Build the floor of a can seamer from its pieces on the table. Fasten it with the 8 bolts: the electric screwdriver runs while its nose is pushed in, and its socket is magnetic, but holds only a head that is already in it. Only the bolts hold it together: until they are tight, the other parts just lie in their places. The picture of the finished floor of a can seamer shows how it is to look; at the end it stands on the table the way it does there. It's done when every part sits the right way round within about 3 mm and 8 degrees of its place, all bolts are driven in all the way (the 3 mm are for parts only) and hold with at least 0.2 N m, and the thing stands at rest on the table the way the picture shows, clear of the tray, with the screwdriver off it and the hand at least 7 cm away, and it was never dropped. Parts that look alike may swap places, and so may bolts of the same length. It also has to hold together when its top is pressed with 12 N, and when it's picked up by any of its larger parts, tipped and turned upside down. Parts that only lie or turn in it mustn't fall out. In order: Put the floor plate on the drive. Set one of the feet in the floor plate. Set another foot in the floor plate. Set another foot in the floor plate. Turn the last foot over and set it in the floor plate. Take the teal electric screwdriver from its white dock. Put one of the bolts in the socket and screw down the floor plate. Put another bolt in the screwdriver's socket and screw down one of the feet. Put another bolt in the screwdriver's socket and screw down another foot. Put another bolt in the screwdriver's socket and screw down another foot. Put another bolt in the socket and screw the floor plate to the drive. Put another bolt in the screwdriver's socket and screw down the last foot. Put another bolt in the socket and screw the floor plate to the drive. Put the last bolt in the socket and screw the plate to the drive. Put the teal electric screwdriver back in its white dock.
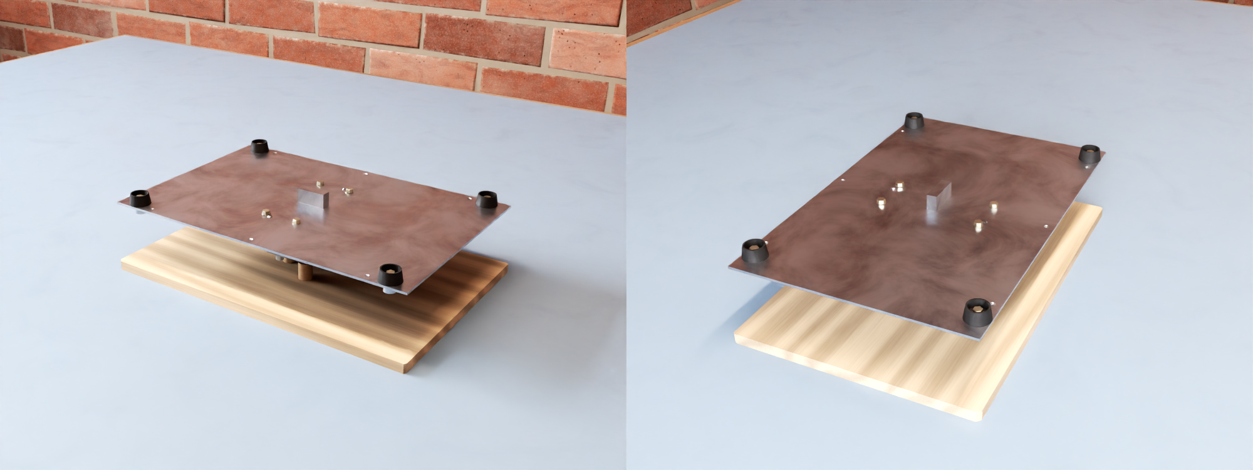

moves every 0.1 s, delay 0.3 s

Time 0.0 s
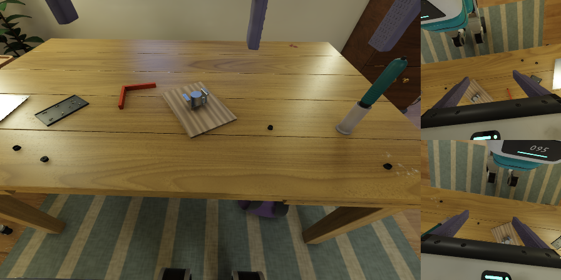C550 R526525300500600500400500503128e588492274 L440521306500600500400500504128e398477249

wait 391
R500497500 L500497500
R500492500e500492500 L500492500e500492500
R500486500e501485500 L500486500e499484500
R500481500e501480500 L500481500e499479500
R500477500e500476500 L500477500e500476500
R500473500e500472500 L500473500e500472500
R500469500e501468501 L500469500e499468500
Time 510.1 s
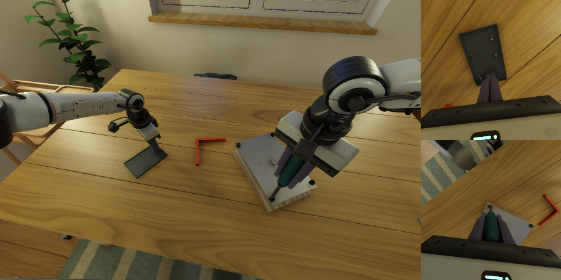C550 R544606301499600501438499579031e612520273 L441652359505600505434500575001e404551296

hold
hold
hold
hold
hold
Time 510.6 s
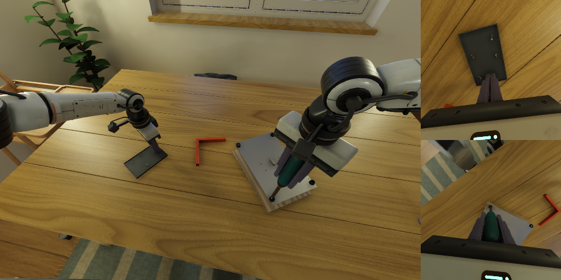C550 R545606301500600500438500579031e612520273 L441652359505600505434499575001e404551296

hold
hold
hold
hold
hold
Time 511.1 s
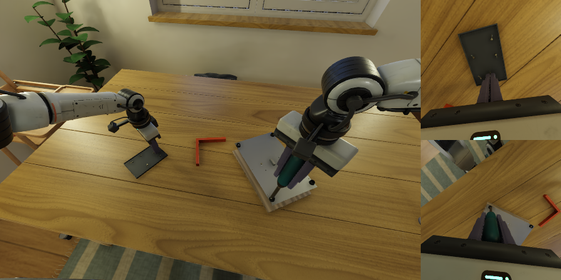C550 R544606301499600500438500579031e612520273 L441652359505600505434500575001e405551296

hold
hold
hold
R500498501
R501497501
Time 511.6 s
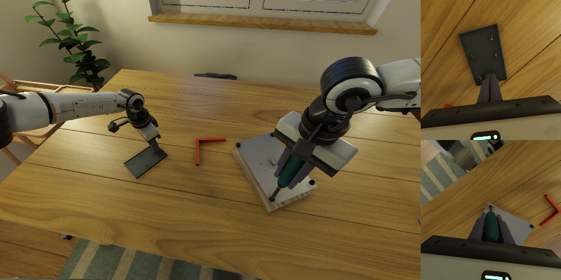C550 R544607301500600499438500579031e612521273 L441652359505600505434500575001e404551296

R501497502
hold
R500499502501500500500
R499499502
R498499502
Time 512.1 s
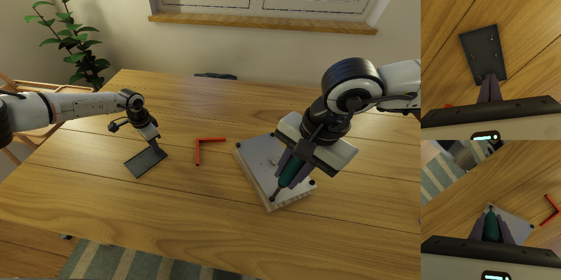C550 R545606301499600499438500579031e612521273 L441652358505600505434500575001e404551296

hold
R498499501
R498499500
R498499499
hold
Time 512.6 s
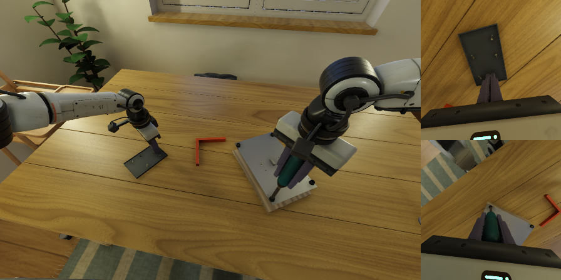C550 R544606302500600499438501579031e611521273 L441652358505600505434500575001e404551296

R499499499
R500499499
R501499499
hold
R501500500
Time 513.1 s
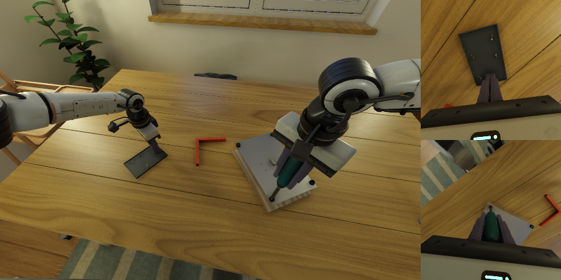C550 R544606301500600500438500579031e611520273 L441652358505600505434500575001e404551296

R502500501
hold
R501500502
hold
R498500501
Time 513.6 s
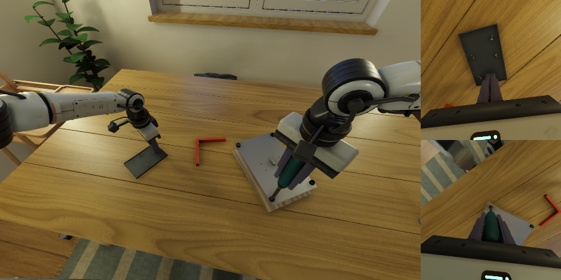C550 R545606301499600500438499579031e612521272 L441652358505600505434500575001e404551296

hold
hold
hold
R500500501
hold
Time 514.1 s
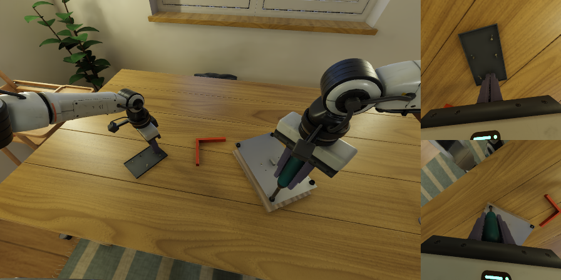C550 R545607301500600500438500579031e612521273 L441652358505600505434500575001e404551296

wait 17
L500500500
R500500502 L500491499
L500481499500502500500
R499500501 L502477499500509500500
R498501500 L504479498500515500500
R499501500 L504485497500518500500
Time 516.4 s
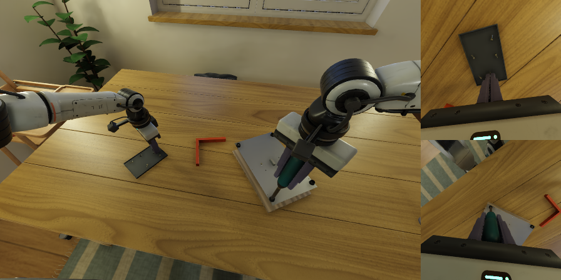C550 R545607301500600499438500579031e612521273 L441651358505600505434500575001e404550296

R500501499e501498498 L504490497500519500500
R502501500 L505493497500518500500
L505494498500517500500
R502502501 L504495498500518500500
R501502502 L504496498500518500500
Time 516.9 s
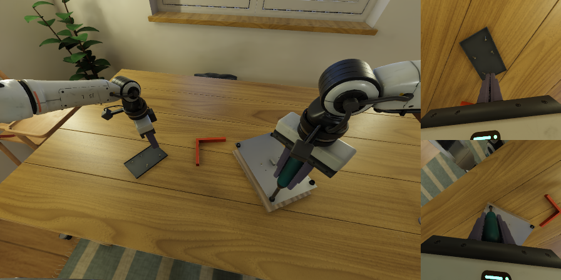C550 R545607301500600500438500579031e612520273 L443641357506600504459499591001e401545295

R500502502 L504497497499518500500
R499501501 L504498496500519500500
R498501500 L504498497500519500500
L503498497500518500500
R500502500 L504499497500518500500
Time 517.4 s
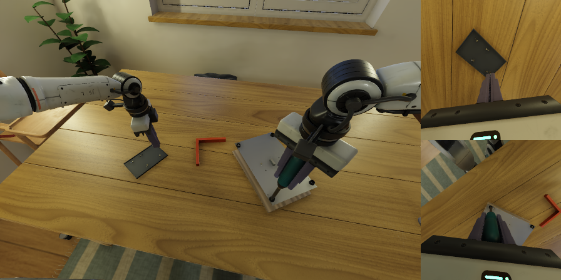C550 R545607301499600499438500579031e612521273 L445639356507600501489500599001e402545296

R501502500 L504499497500519500500
R502504500 L504499497500519500500
R501505500 L504500497500518500500
R501506500 L504500497500518500500
R501506500 L504500498500519500500
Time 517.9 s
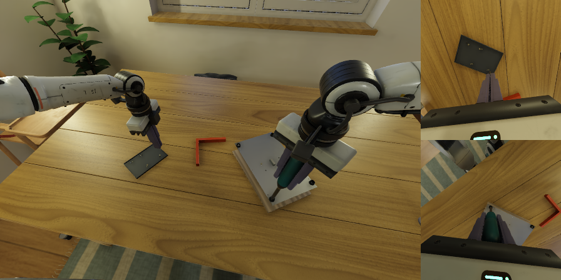C550 R545607301500600500438500579031e612521273 L447638354507600499525499597001e402545296

L504500498500519500500
R501505500 L504500497500519500500
R501506500 L504500497500519501500
L504500497500518501500
L504500497500518500500
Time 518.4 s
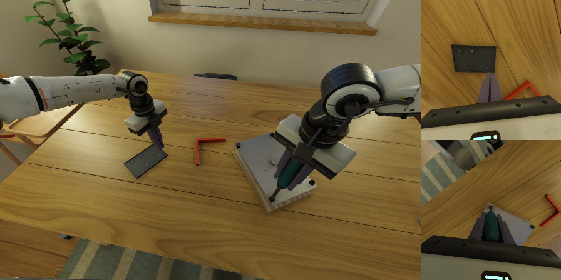C550 R545608301499600500438499579031e612521273 L449638352506600497557499582001e404546297

L504501498500519500500
R501506500 L504501497500519500500
L504501497501518501500
L505501497501518501500
L506500497501519500500
